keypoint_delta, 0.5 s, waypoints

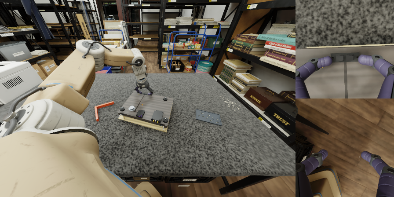R 661 383 -98, 30 95 13, 43 -2 -90, 65, tips 0 -41 146, 0 40 147. L -23 444 602, 12 95 28, 95 -2 -32, 45, tips 0 32 130, 0 -30 130. Base. Head 45 39. Camera 1264, 0 63 78, 100 0 0

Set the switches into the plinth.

R502501499496499506500500498t500500500i500501500 L500502500504500499496500501t500502503i500498500 B500500500 E495500
